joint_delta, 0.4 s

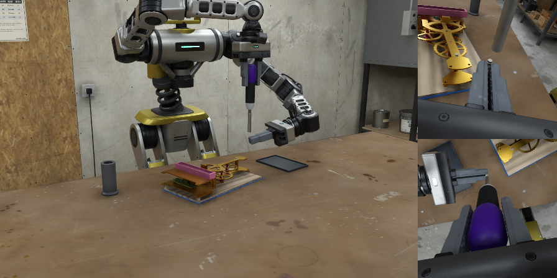R joints 116 4 -104 75 -63 85 66, 456 34 282, 2 0 -100, 0 -100 0, 35. L joints 43 32 -55 70 -48 71 -94, 458 45 96, -17 -96 -21, -98 17 0, 2. Torso joints 383. Base. Camera 1557 -724 450, -85 47 -25, 49 87 -1

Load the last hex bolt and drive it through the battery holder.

R492498495501494491501465 L500500500499500501499503 B500500500
